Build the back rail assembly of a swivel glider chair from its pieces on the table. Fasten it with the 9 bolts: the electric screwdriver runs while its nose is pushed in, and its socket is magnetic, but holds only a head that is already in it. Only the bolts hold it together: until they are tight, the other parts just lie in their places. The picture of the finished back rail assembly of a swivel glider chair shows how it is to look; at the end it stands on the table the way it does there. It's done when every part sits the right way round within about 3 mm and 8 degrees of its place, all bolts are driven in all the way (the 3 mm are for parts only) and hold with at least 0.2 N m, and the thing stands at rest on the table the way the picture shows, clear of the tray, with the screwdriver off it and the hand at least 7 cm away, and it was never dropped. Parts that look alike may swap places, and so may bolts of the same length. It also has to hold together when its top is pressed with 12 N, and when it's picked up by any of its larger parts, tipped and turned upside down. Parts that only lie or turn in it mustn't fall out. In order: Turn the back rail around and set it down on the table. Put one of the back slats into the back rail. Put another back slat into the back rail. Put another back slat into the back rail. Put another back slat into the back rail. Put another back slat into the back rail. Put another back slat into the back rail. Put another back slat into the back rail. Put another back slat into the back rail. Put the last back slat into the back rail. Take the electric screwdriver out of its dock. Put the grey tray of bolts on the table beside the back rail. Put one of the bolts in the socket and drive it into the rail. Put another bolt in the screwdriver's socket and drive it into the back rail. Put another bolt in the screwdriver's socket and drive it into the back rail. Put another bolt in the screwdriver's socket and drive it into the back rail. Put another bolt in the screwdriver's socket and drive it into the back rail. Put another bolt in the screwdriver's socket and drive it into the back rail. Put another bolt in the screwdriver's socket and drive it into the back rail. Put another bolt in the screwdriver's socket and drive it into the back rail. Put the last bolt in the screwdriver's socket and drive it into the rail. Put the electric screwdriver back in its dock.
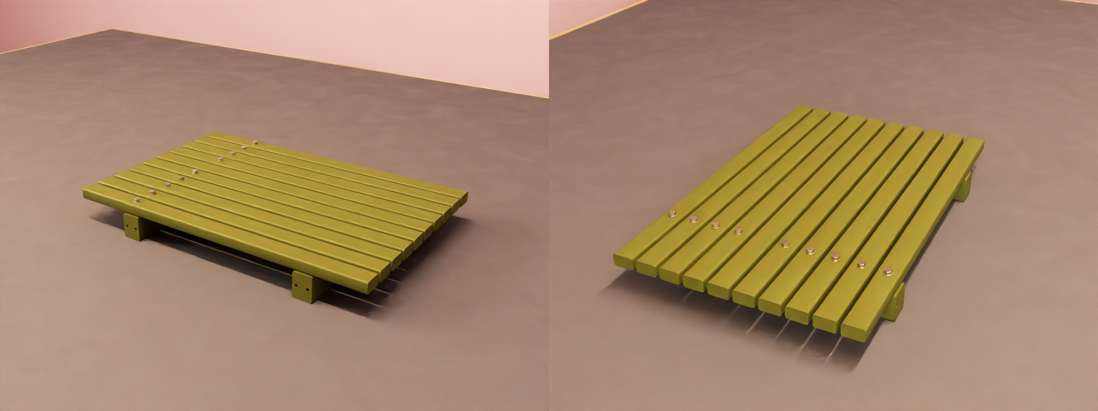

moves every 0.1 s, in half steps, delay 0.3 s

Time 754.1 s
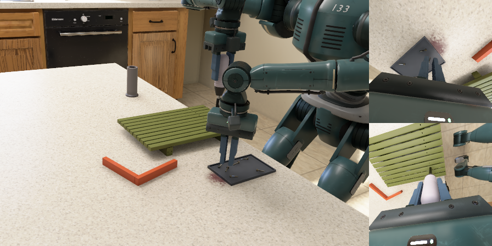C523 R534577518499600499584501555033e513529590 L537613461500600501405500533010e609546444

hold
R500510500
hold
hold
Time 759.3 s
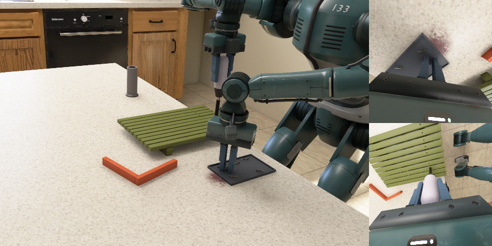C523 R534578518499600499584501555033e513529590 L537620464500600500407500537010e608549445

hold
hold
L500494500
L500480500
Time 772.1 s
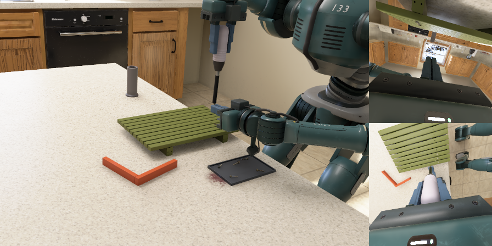C523 R530555503500600499584501555033e520515577 L529594504446512583416500446002e634582448

L498492499
R500498500 L500498500500500500500
L500500500
hold
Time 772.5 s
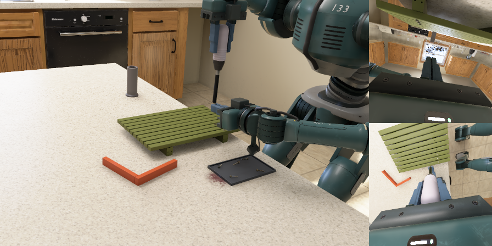C523 R530555503500600499584501555033e520515577 L529593504446512583416501446002e634581448

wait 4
L500496500
L500492500
L500488500
L500486500
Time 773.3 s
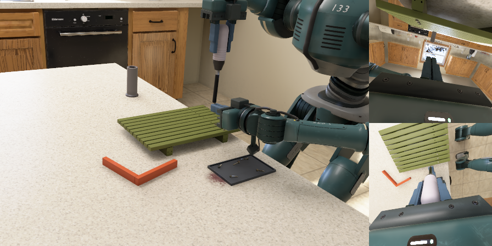C523 R530555503500600499584501555033e520515577 L529593504446512583416501446002e633581447

L500486500
L500486500
L500486500
L500490500503500502500
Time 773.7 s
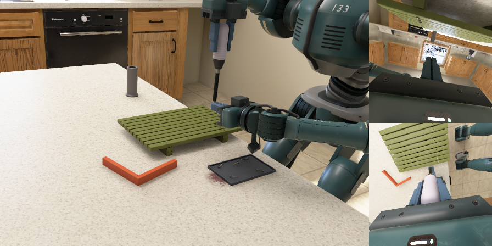C523 R530554503500600499584501555033e520514577 L529592504446513583416501446002e634580447

L499496502
L499504502
L500506500
hold
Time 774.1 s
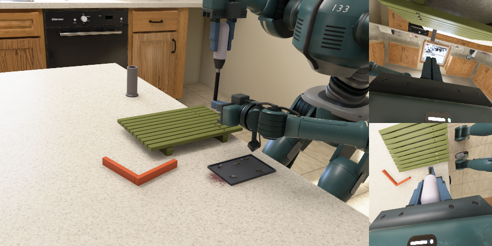C523 R530554503500600499583501555033e520514577 L529591504446513583416500446001e633580446

hold
hold
hold
hold
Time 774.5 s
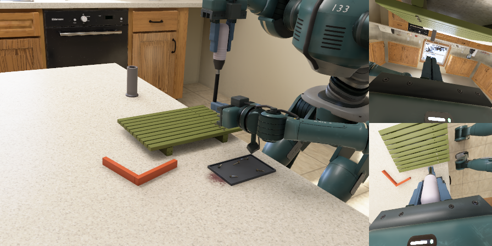C523 R530554503500600499583501555033e520515577 L529592504446512583416500446002e633581447

hold
hold
hold
hold
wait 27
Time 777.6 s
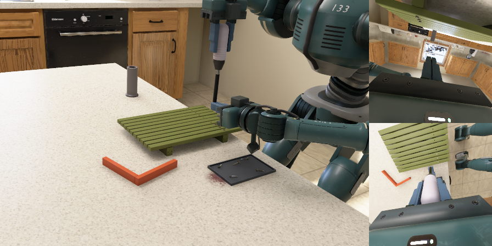C523 R530554503500600499584500555033e520515577 L529592504446512583416500446001e633581447

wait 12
L502498501500500500514
L502498501500500500511
hold
hold
L501498496
L506500489
L509502482496500502500
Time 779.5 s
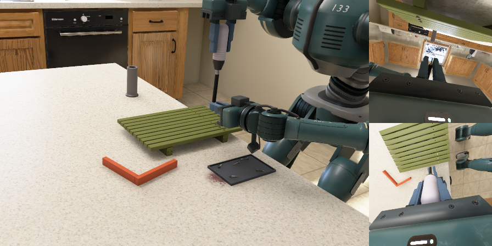C523 R530555503499600499584501555033e520515577 L530592504446512583416501446012e634581447

R502502504 L515508471483502505500
R503504512 L517514465468506508503
R505514529 L515518466453510511503
R507526549 L511522470443514511496
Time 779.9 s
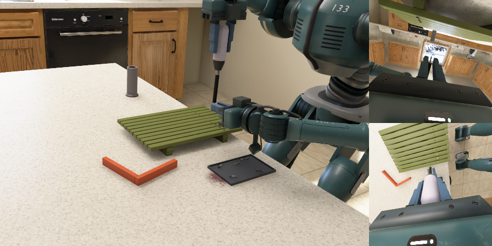C523 R530555504500600499584501555033e520515577 L531592502446513583416499445012e635580446

R512536566 L510522472437518511500
R512542571 L508522471436522510500
R509542559 L509520469437528508500
R504536539 L509520469440530508500
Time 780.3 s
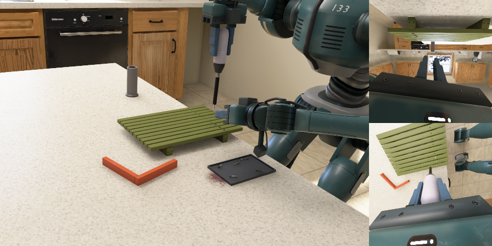C523 R531559510499600499584501555033e517517583 L534596494450536579413476456014e636572441

R504528521 L509520469441534504500
R501516508 L511518470443538501500
R500506503 L511516468444540499500
R500500500 L512514466447542496500
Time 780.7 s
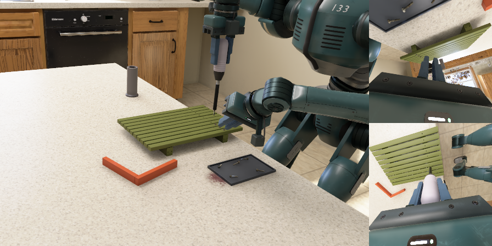C523 R533568522499600499584501555033e513522595 L536600488460567562411456490010e631562438

L512512466448544492500
L511514468450544488500
L511516468454546487500e455464515
L511518470460542483500
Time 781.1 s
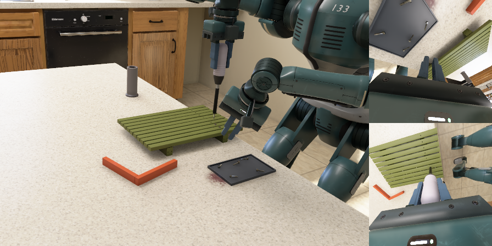C523 R533571524500600499584501555033e513523596 L538604480477589538415462536010e623554438

L507522475468534485500
L505528484479524491500
L503528490
L502522497497502498500
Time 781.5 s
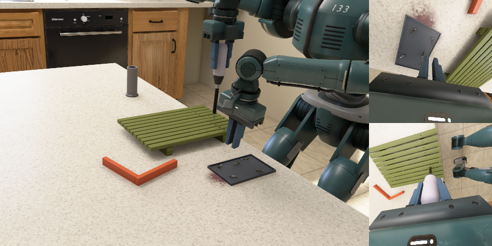C523 R533571524500600499584501555033e513523596 L541608473495599510431489572010e614547441

L503512500498500499500
L500504500
hold
hold
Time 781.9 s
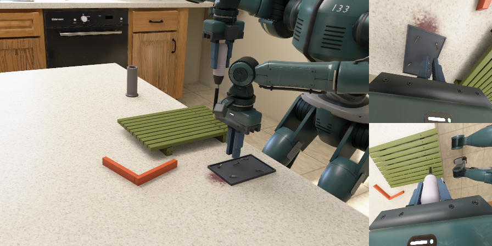C523 R533571523500600499584501555033e513523596 L541613471500600500439500579010e611548443

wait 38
R497502498
R491504495
R491504495
R494502495
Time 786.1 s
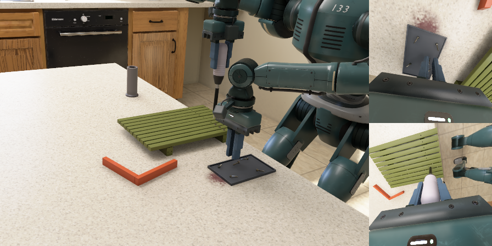C523 R533571523500600499584501555033e513523596 L541614471500600500439500579010e611548443

R495504496
R498504499
R500504500
R500504500
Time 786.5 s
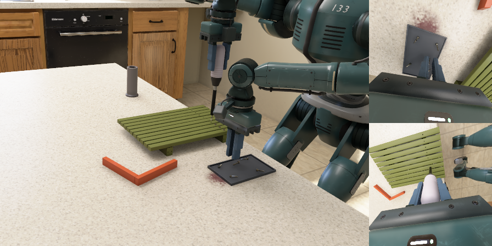C523 R531572522500600499584501555033e513524595 L541614471500600500439500579010e611548443

R500506500
R500498500
hold
hold
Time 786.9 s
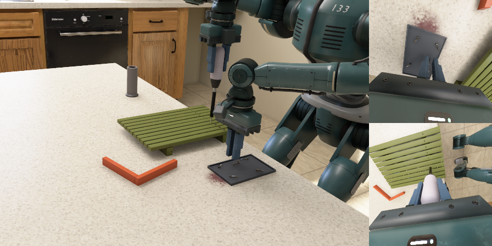C523 R531573522500600499584501555033e513525595 L541614471500600500439500579010e611548443

hold
hold
hold
hold
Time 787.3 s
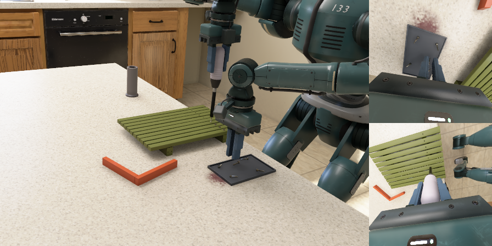C523 R531573522500600499584501555033e513525595 L541614471500600500439500579010e611548443

hold
hold
hold
hold
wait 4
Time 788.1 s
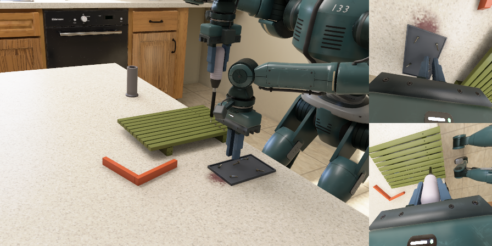C523 R531573522500600499584501555033e513525595 L541614471500600500439500579010e611548443

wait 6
R501500498
R502500497
R502500497
R501500498
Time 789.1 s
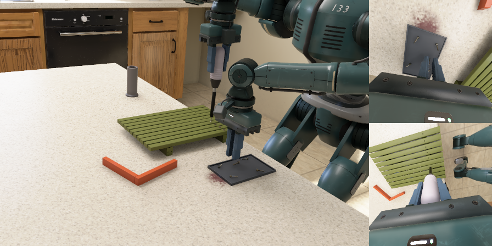C523 R531573522500600499584501555033e513525595 L541614471500600500439500579010e611548443

hold
R499500502
R498500503
R498500503
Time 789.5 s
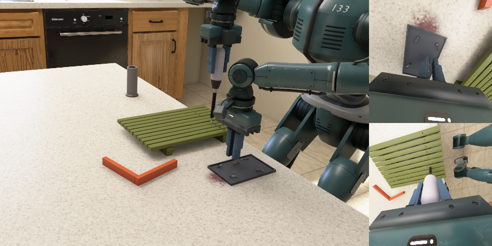C523 R531574522500600499584501555033e513525595 L541614471500600500439500579010e611548443

R499500504
R499500504
R498500503
hold
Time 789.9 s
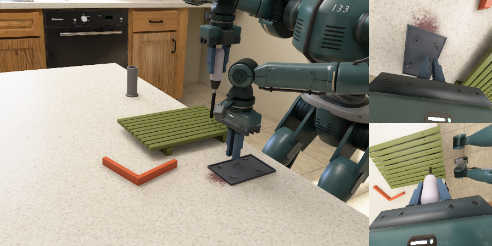C523 R531574522500600499584501555033e513525595 L541614471500600500439500579010e611548443

R501500498
R502500497
hold
hold
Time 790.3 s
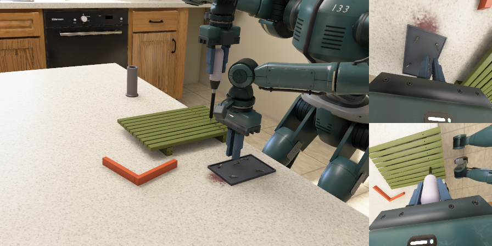C523 R531574523500600499584501555033e513525596 L541614471500600500439500579010e611548443

hold
hold
hold
Re497540495
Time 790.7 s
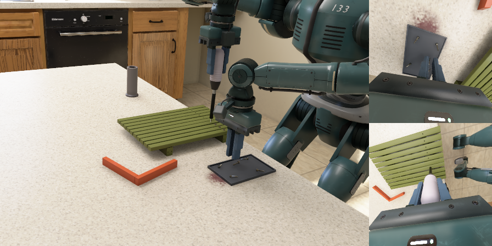C523 R531574522500600499584501555033e513525595 L541614471500600500439500579010e611548443

hold
R500500500
hold
hold
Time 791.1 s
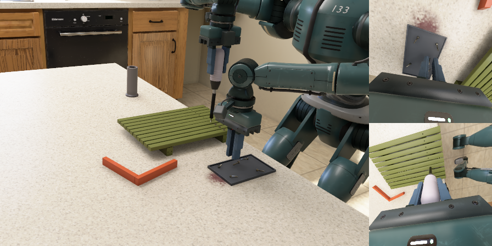C523 R531575522500600499584501555033e512529595 L541614471500600500439500579010e611549443

hold
hold
hold
hold
